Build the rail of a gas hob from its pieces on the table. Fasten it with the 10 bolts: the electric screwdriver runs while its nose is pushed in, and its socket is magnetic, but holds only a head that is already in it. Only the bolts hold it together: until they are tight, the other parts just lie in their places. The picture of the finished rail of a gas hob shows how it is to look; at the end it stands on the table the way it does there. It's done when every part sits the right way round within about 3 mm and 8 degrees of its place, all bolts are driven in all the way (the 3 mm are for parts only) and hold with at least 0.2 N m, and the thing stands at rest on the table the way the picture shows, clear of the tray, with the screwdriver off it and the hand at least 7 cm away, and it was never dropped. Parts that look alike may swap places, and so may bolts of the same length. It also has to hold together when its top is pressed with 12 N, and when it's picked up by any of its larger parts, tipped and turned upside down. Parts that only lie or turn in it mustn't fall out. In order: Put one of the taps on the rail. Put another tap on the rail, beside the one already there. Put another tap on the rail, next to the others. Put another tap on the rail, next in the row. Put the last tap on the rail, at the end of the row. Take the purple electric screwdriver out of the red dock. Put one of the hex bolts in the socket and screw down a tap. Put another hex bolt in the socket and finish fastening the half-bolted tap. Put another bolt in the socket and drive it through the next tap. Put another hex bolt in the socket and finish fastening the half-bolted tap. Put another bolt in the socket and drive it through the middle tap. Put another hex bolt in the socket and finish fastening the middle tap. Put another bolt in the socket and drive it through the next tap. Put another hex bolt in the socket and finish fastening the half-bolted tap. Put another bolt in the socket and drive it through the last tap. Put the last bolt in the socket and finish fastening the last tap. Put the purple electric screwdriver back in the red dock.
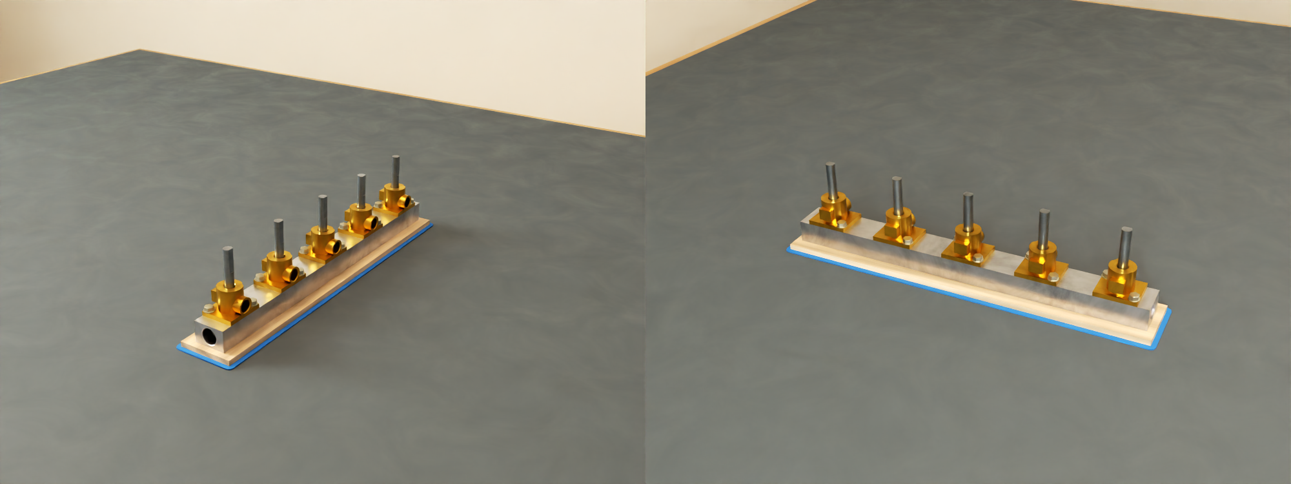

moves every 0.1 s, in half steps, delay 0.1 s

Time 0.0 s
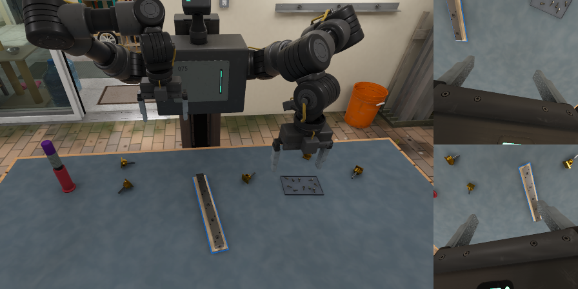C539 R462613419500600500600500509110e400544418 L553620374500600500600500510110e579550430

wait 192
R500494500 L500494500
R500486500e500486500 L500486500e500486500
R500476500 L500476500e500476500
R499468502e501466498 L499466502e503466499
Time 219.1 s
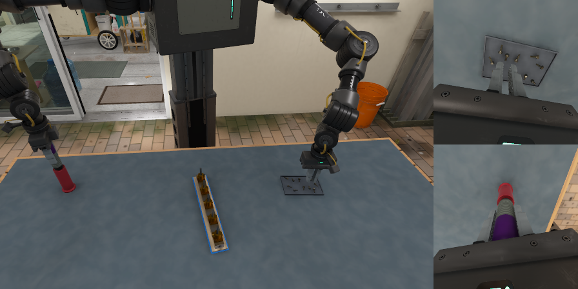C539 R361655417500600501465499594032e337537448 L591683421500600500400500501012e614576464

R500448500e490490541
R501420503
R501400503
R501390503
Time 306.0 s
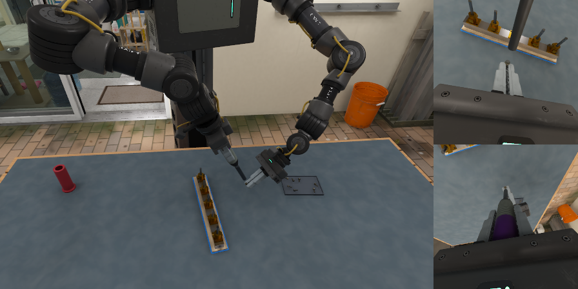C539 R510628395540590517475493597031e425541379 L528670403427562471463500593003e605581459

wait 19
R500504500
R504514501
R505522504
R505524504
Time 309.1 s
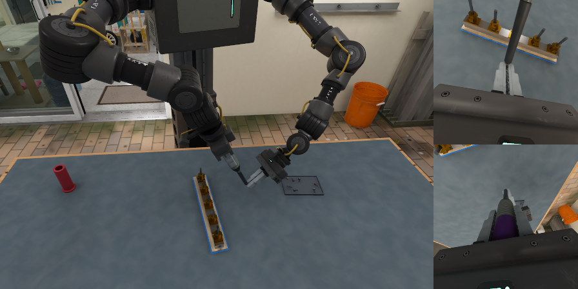C539 R512634396540590517475493597031e428546379 L528670403427562471463500593003e605581459

R495502502491478495500e498492499
R494504498490472494500
R498502493485466494500
R506500496481460495500
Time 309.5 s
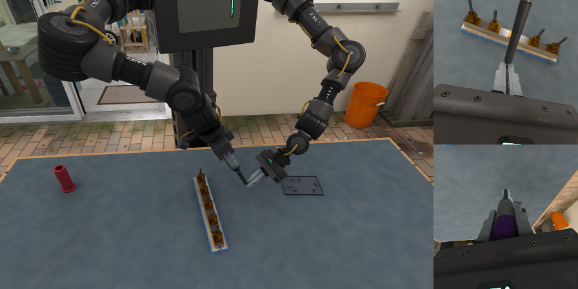C539 R512635396541590517460501592031e428544379 L528670403427562471463500593003e605581459

R508498501477454493500
R506498507474448490500
R501500509471436487500e509484499
R497500503465422484500
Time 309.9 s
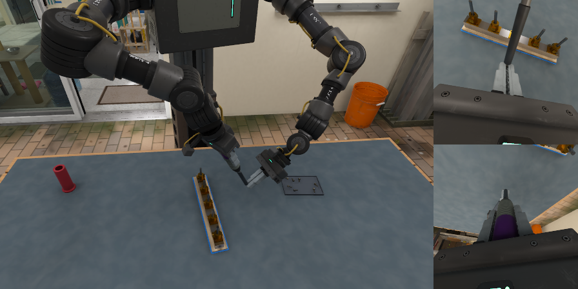C539 R513635396540590516433517572031e430543379 L528670403427562471463500593003e605581459

R496500500460410482500
R498500499455402483500
R503498499453398482500e520472499
R502498501453398482500
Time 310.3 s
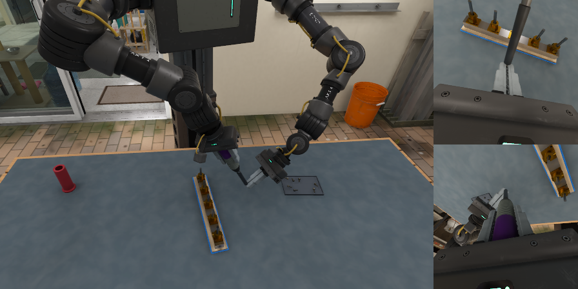C539 R512635396540590517409540503031e433537378 L527670402427562471463500593002e605581459

R502498501463420486500
R500498500479456492500e502498501
R498498499
hold
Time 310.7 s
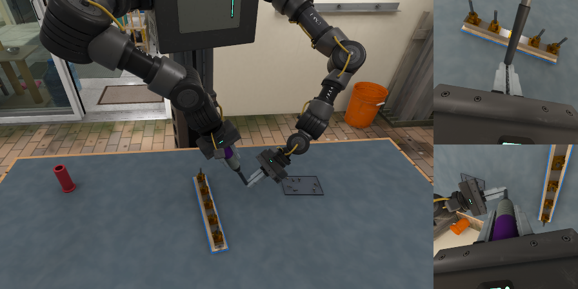C539 R513635396540590517418543463031e434536379 L528670403427562471463500593003e605581459

hold
hold
hold
hold
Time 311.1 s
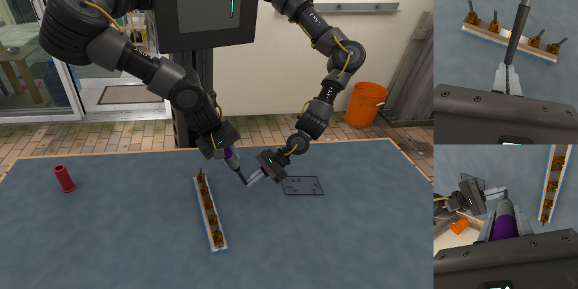C539 R512635396540590517418544464031e434536379 L528670403427562471463500593003e605581459

hold
hold
hold
hold
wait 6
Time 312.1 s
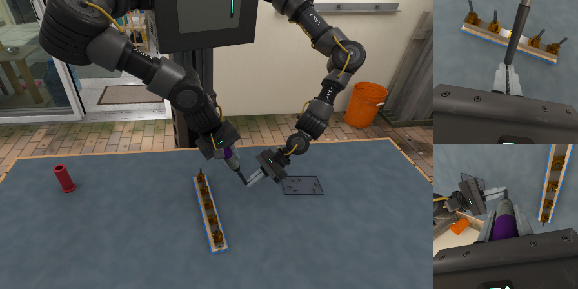C539 R512635396540590517418544464031e434536379 L528670403427562471463500593003e605581459

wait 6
L499500502500500500514
L500500500500500500512
hold
hold
hold
hold
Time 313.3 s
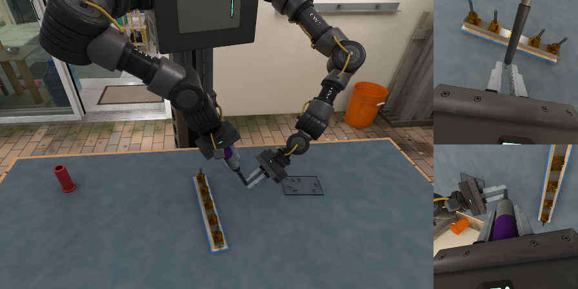C539 R512635396540590517417543464031e434536379 L528670402427562471463500593015e605581459

R497492501500502500500 L507496505
R489480500501504503500 L520490510
R482472502504516506500 L535488516508494501497
R479478511511534515500 L544490519525480503507
R475490525515552521500 L544496519542466503500
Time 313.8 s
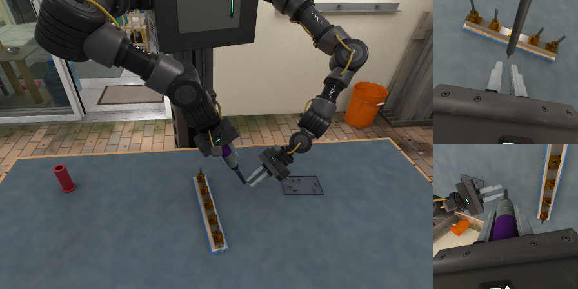C539 R511632396539591516415542468031e432533378 L531669404427562471462498592015e608580461

R478498530518564526500 L538500517552458505500
R475500531518568526500e527490502 L533504515556452505500
R476500529515570527500 L530506516556450505500e513494511
R473498530511572526500 L531508514554448504500
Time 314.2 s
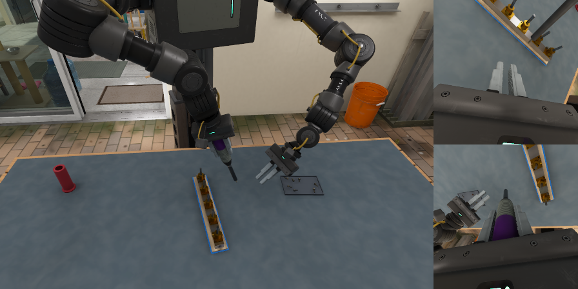C539 R505631402528595512405526515031e436531379 L540668408434570474436466569012e613576465

R473502532510572525500 L528510515552446503500
R476494529508572523500e535488505 L530502512551444502500
R475498531507572522500 L529506513549444502500
R473500530505574521500 L532508512547444501500
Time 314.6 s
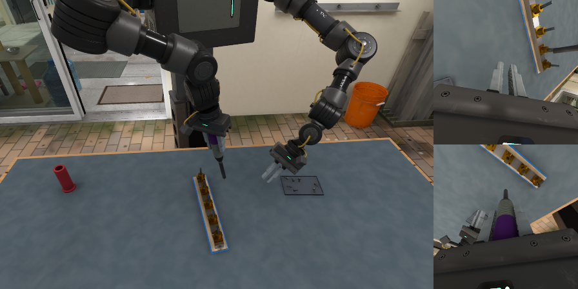C539 R500631407516598506421509560031e443530380 L545670411441578477419447526012e615577468

R473502532503574520500 L529510513547442501500
R477504527499570519500e545498511 L529506513545440500500
R477512526497564518500 L529506513545438500500e509502505
R481526516497550514500 L531506514541438499500
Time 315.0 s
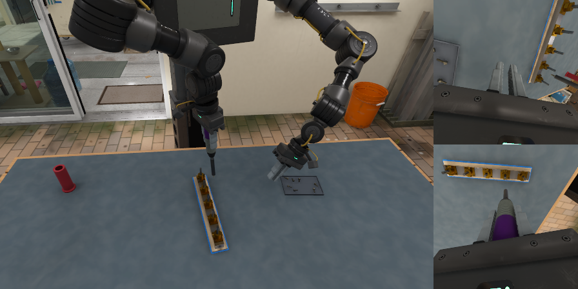C539 R495633413505600501457501590031e452531381 L551672413450584480420446475012e617578469

R488538508499530508500 L531504510539436498500
R489550500501514503500 L529510513539436498500
R493542497500504500500 L528506511537434497500
R497526497 L528506515536434497500
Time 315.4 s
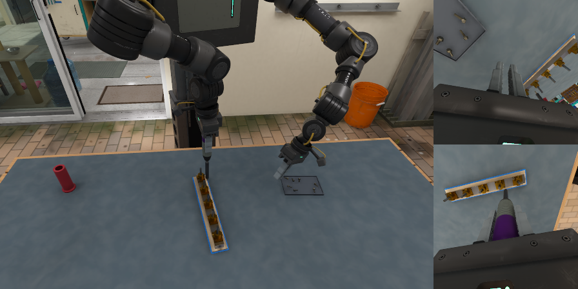C539 R493639415499600500475499597031e454536382 L557673415457589483437457436012e617578470

R500510500 L530506516534434496500
L532506517532432495500
L531504514530432494500
L529504513528430494500e498502499
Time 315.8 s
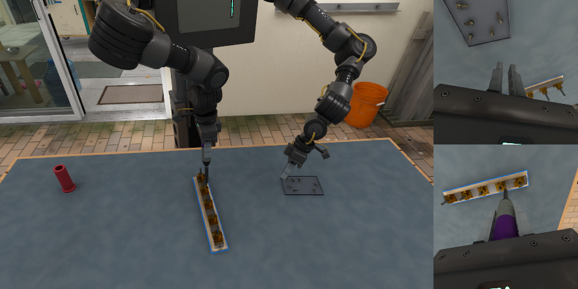C539 R492643414500600500475500597031e454539382 L563674418467593487473477406012e617580472

L530504512526430493500
L530506512524428492500
L529506513523430492500
L530506516521430491500
